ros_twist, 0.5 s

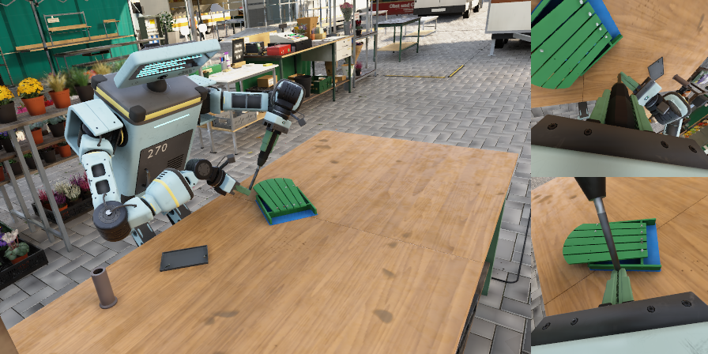R 455 35 866, 32 69 -65, 91 -42 0, 1. L 497 125 1006, -22 -47 -85, 6 -88 47, 32. Base. Camera 1285 -902 1484, -56 72 -41, 81 58 -9

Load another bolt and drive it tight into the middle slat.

right_twist: {linear: {x: 0.000, y: -0.001, z: 0.000}, angular: {x: 0.00, y: 0.00, z: 0.00}}
right_gripper: {position: 0.000}
left_twist: {linear: {x: 0.000, y: 0.000, z: 0.000}, angular: {x: 0.00, y: 0.00, z: 0.00}}
left_gripper: {position: 0.000}
cmd_vel: {linear: {x: 0.000, y: 0.000}, angular: {z: 0.000}}
